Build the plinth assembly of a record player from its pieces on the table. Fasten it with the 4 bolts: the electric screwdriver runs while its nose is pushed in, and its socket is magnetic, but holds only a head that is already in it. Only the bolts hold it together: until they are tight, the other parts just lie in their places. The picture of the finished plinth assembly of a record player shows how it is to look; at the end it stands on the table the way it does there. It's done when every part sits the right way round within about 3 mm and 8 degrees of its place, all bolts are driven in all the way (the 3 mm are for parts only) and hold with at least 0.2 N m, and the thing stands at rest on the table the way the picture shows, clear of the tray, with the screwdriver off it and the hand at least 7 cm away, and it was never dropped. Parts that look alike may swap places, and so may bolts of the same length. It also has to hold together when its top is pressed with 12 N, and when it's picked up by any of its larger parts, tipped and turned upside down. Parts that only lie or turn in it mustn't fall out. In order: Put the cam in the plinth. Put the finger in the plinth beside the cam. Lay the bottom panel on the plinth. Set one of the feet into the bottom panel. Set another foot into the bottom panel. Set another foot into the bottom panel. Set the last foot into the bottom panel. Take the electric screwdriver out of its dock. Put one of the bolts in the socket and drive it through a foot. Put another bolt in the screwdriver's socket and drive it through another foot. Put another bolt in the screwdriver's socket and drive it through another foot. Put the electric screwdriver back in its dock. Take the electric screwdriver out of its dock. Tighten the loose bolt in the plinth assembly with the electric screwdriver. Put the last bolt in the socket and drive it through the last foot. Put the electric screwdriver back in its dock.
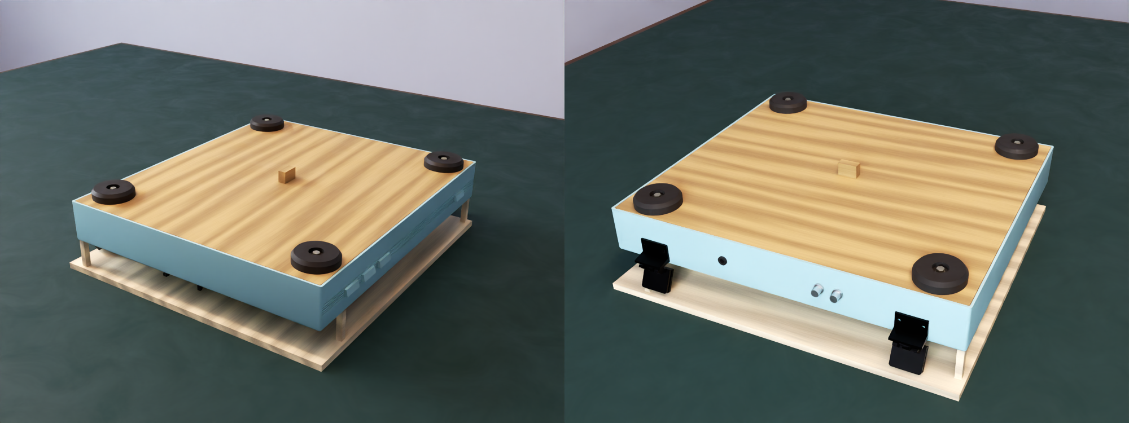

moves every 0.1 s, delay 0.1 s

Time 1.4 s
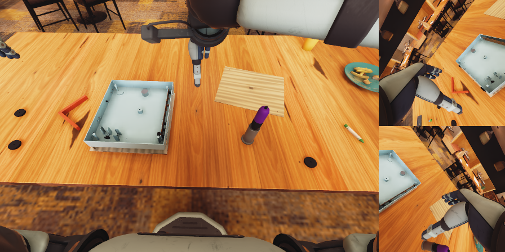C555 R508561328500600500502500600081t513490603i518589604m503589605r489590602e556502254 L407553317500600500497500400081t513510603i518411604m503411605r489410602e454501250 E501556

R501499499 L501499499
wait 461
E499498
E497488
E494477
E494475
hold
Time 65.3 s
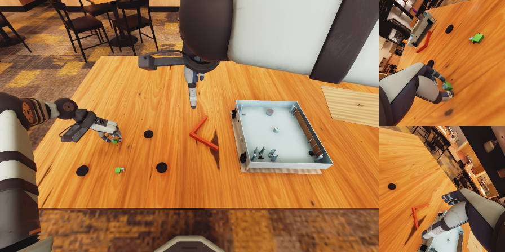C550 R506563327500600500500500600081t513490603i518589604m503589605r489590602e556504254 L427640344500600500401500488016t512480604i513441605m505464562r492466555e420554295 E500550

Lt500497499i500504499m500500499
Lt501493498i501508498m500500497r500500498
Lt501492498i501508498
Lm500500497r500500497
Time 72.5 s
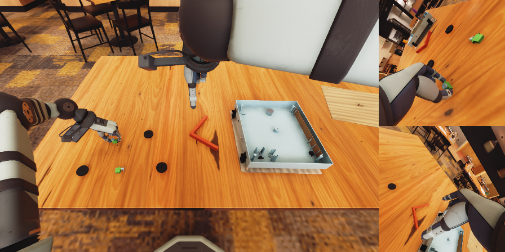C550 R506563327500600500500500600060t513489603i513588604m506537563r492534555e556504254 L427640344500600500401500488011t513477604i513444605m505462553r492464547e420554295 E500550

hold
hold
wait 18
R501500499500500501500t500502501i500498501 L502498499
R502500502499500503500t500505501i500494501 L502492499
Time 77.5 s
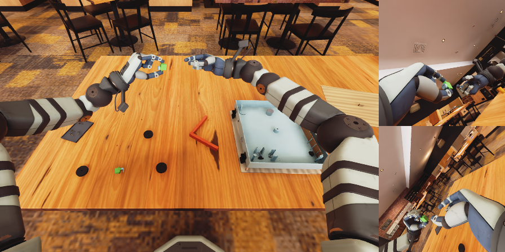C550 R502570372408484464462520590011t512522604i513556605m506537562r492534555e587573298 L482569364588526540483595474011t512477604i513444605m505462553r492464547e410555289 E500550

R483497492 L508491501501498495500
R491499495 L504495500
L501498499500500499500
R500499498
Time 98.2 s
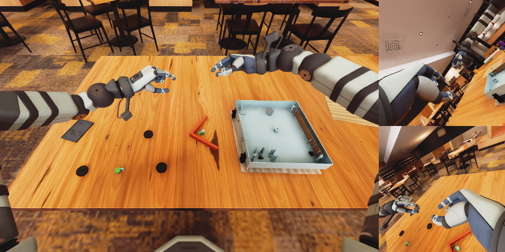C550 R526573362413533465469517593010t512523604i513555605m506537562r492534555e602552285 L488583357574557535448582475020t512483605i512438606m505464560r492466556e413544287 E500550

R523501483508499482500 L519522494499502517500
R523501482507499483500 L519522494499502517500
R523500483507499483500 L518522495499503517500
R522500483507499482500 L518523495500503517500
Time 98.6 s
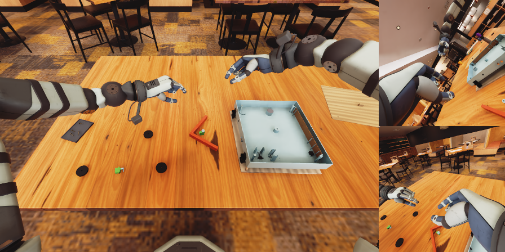C550 R536575355425558469472514595010t512523604i513555605m506537562r492534555e605541276 L496593355559575532429566477020t512483605i512438606m505464562r492466556e422537288 E500550

R521501484508499482500 L519524495500502517500
R521500484508499482500 L519523495499502517500
R521499483507499482500 L519522495499503517500
R521500483507499482500 L519522496499503517500
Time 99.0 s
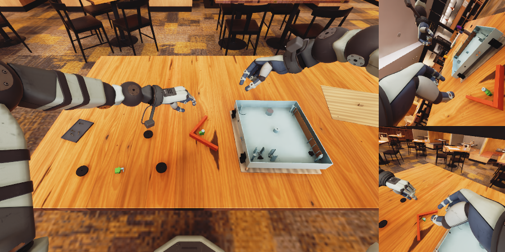C550 R546576349442578476474510596010t512523604i513555605m506537562r492534555e605532267 L503604354540587529414546479020t512483605i512438606m505464562r492466556e435533290 E500550

R522502482508499483500 L519523496499502517500
R522502482508499483500e501489480 L519523496500502517500
R522501482507499482500 L519523495500503517500
R521501482507499482500 L518524495500503516500
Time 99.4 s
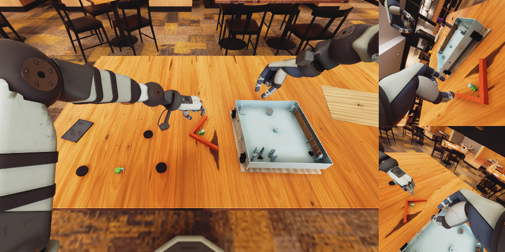C550 R557577342464592485475506597010t512523604i513555605m506537562r492534555e605525257 L511614353518595526404523482020t512483605i512438606m505464562r492466556e451531291 E500550

R519501482507499483500e501493482 L516524496499502514500
R518501483507499484500e505499485 L511524497500501510500
R517501486506499485500 L507524498500501506500
R513500489504499489500e505503493 L502520499500500503500
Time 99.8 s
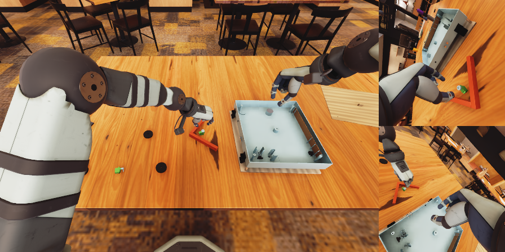C550 R566578335488599495474502597010t512523604i513555605m506537562r492534555e606523249 L517625351499597525401503485020t512483605i512438606m505464562r492466556e464535292 E500550

R507500492503500493500e508507499 L499514499
R503500496 L498507499
hold
R499499499500500499500
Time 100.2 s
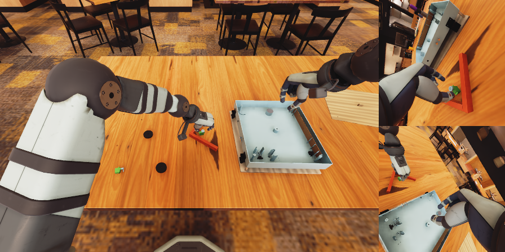C550 R571579332499600500474500597010t512523604i513555605m506537562r492534555e608525246 L517632351496597525401500485020t512483605i512438606m505464562r492466556e467539293 E500550

hold
hold
hold
L500499499
hold
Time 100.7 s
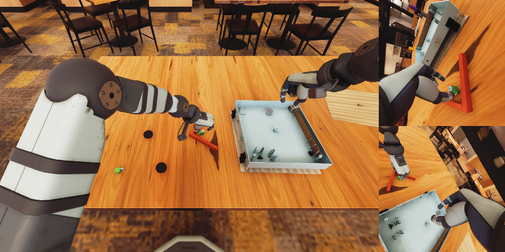C550 R571579333500600500474500597010t512523604i513555605m506537562r492534555e608524247 L517632351497597525401500485020t512483605i512438606m505464562r492466556e467538293 E500550

hold
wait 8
L498503501
L497509503
L497513505
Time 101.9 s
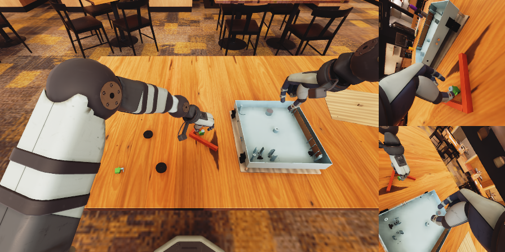C550 R571579333500600500474500597010t512523604i513555605m506537562r492534555e608524247 L518632351497597525401500485020t512483605i512438606m505464562r492466556e467539294 E500550

L498514506500501500500
L498512505501501500500
L497511504
L498507502
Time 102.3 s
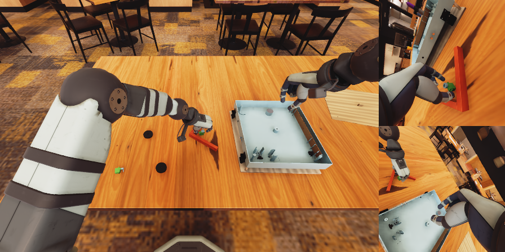C550 R571579333500600500474500597010t512523604i513555605m506537562r492534555e608524246 L517638354497597526401500486020t512483605i512438606m505464562r492466556e467544296 E500550

hold
hold
Lt500498500i500502500
Lt500494500i500506500
Li500506500
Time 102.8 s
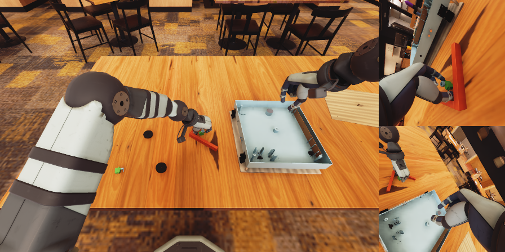C550 R571579333500600500474500597010t512523604i513555605m506537562r492534555e608524246 L516640355497596526401500486018t512483605i513439606m505464562r492466556e467546297 E500550

Lt500494500i500506500
Lt500496499i500505499
Lt501493498i501508498m500500499r500500498
Lt501491497i502510497m500500497
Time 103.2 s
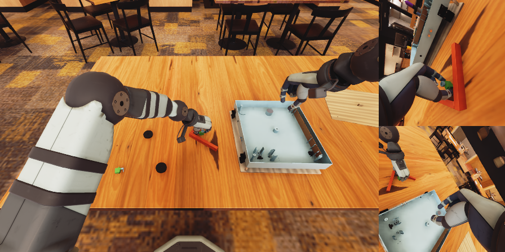C550 R571579333500600500474500597010t512523604i513555605m506537562r492534555e608524246 L516640355497596526401500486012t512478605i512444606m505464562r492466556e467546297 E500550

Lt501490498r500500497
Lm500500497
Lm500500497r500500498
Lr500500498
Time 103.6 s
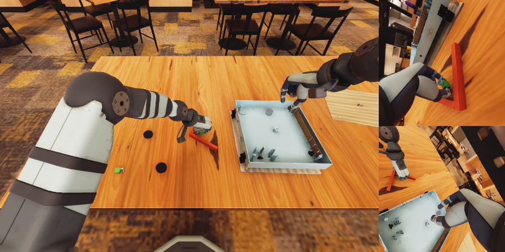C550 R571579333500600500474500597010t512523604i513555605m506537562r492534555e608524246 L516640355497596526401500486006t513474604i514448605m505464558r492466552e467546297 E500550

Lm500500497r500500498
Lr500500498
Li500506499m500500497r500500498
Lr500500498
Li500507498m500499498r500499498
Lt501492498i501508498r500499498
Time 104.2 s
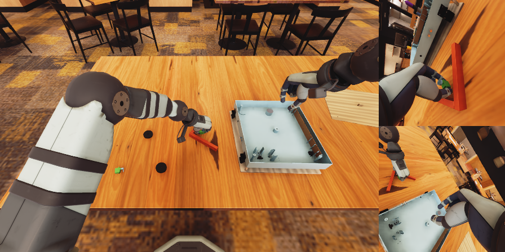C550 R571579333500600500474500597010t512523604i513555605m506537562r492534555e608524246 L516640355497596526401500486006t513474604i513448605m506464554r492466549e467546297 E500550

Lm500499499
Lr500499499
hold
Lr500499499
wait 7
Lt500492498
hold
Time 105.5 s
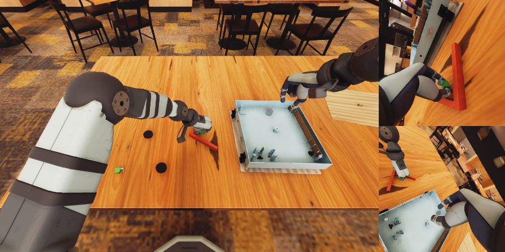C550 R571579333500600500474500597010t512523604i513555605m506537562r492534555e608524246 L516640355497596526401500486006t513474604i513448605m506462553r492464547e467546297 E500550

hold
Lt501492498
hold
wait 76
Lt502492498
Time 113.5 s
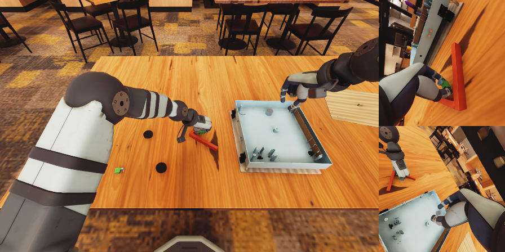C550 R571579333500600500474500597010t512523604i513555605m506537562r492534555e608524246 L516640355497596526401500486006t513474604i513448605m506462553r492464547e467546297 E500550

hold
L499497499
R498498498501498501500 L499490499
R497496498502497502500e507508500 L500481498499500499500t500492498
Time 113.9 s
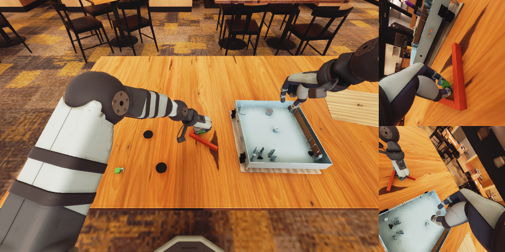C550 R571579333500600500474500597010t512523604i513555605m506537562r492534555e608524246 L516639355497596526401500486006t514474604i513448605m506462553r492464547e467546297 E500550

R497495497504496502500 L501470497497499497500
R496494497505495503500e513515499 L502464497494499494500
R494492497506493504500 L502468496491498491500
R494491497507492505500e517521498 L502476496488497489500
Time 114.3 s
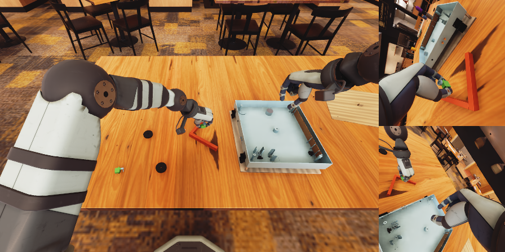C550 R569577332496600506467493594010t512523604i513555605m506537562r492534555e612528245 L518627354502598520401505485006t513474604i513448605m506462553r492464547e464540295 E500550

R494491497508491505500 L502481495487497487500
R494492497508491505500e516525499 L502482495487497487500
R493491496508491505500e514525501 L502482495487497487500
R494491496507491505500e512525502 L502482495487497487500
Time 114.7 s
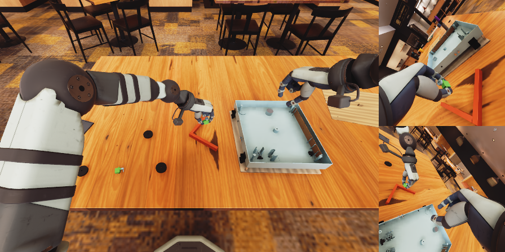C550 R567573332487598516456480588010t512523604i513555605m506537562r492534555e619538244 L519619351519598502404519478006t513474604i513448605m506462553r492464547e455541297 E500550

R494491497507491505500 L502482496487497487500
R494492497507491505500e510522501 L502483496487497487500
R493491496508491505500 L502482496487497487500
R494492496508492505500e508521501 L502482495487497487500
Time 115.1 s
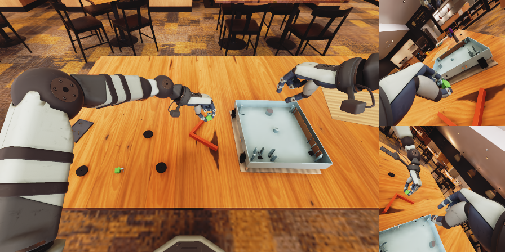C550 R564570331477594524447467578010t512523604i513555605m506537562r492534555e624547244 L521611349538591485410532469006t513474604i513448605m506462553r492464547e446545299 E500550

R493491496508492505500 L502483494487497487500
R494492496507491505500e505518501 L502483494487497487500
R494492496507491505500 L503483494487497487500
R494492497508491506500 L503483494487497487500
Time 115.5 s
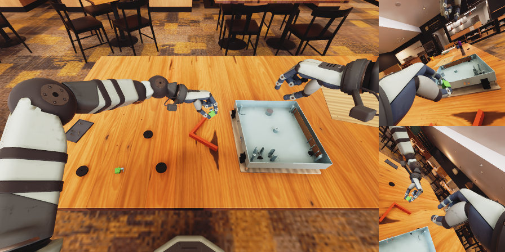C550 R562566330467589531441455567010t512523604i513555605m506537562r492534555e627556244 L523604347555578471419541458006t513474604i513448605m506462553r492464547e439551300 E500550

R494491497508491506500 L502483493487497487500
R494492496508491505500 L502484493487497487500
R494492497507491505500 L503484493487497487500
R494492497507491505500 L503484494487497488500
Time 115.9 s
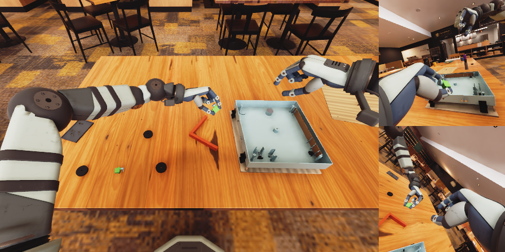C550 R559563329456582536437443553010t512523604i513555605m506537562r492534555e628561242 L525596345569560460429546446006t513474604i513448605m506462553r492464547e434556301 E500550

R494492497508491505500 L502483494487497488500
R494492497508491505500 L502483494487497487500
R494492497508491505500 L502484493487497487500t500492498
R494492497507491505500 L503484493487496487500e491517500
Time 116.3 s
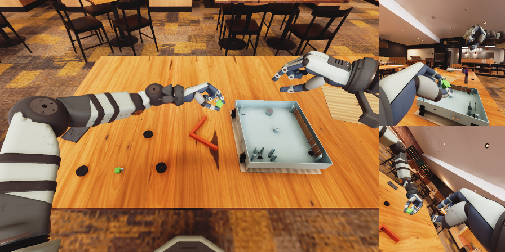C550 R557559328445575538436434538010t512523604i513555605m506537562r492534555e629563242 L527589342580538454440546434006t513474604i513448605m506462553r492464547e430561301 E500550

R494492497507491506500 L504483493487497487500
R494491498508491506500 L504483493487497487500
R494491498508491505500 L504482493487497487500
R494492497508491505500 L504483493487497487500
